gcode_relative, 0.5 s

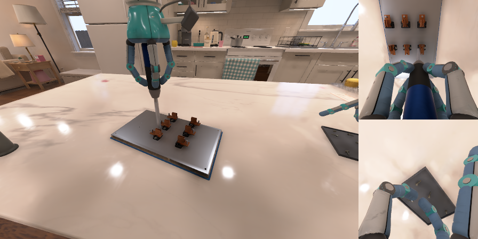R 502 -519 50, 0 0 -100, -95 32 0, 6, tips 0 -10 111, 92 0 112, 0 9 111, -96 0 108. L 444 91 181, -1 -1 -100, -91 -41 1, 24, tips 0 19 122, 18 0 122, 0 -18 122, -19 0 122. Base. Camera 166 7 262, 83 7 -56, 8 -100 0

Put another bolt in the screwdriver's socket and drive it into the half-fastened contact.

T1 G91 G1 X0.0 Y0.0 Z0.0 A0.0 B0.0 C0.0 S6.2
T2 G91 G1 X0.4 Y0.0 Z-9.5 A0.0 B0.0 C0.0 S8.7
T2 M100 (index) 0.0 -1.0 0.0
